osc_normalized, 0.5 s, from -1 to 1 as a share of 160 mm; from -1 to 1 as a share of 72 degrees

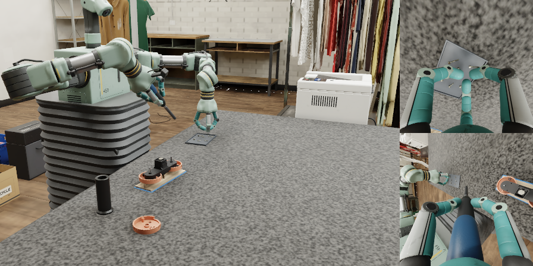R 442 -203 269, 15 70 -70, -33 -64 -70, 22, tips 0 -19 146, 15 9 146, -18 11 146. L 442 226 35, -1 1 -100, 49 87 0, 13, tips 0 15 133, 12 -7 133, -12 -7 133. Base. Camera 1107 -1359 555, -39 87 -30, 92 40 0

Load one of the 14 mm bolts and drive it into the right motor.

[0.000, 0.000, 0.000, 0.000, 0.000, 0.000, 0.89, 0.000, 0.000, 0.000, 0.000, 0.000, 0.000, 0.000, 0.000, 0.000, -0.004, -0.069, -0.027, 0.002, -0.001, 0.429, 0.82, 0.000, 0.000, 0.000, 0.000, 0.000, 0.000, 0.000, 0.000, 0.000, 0.000, 0.000, 0.000]
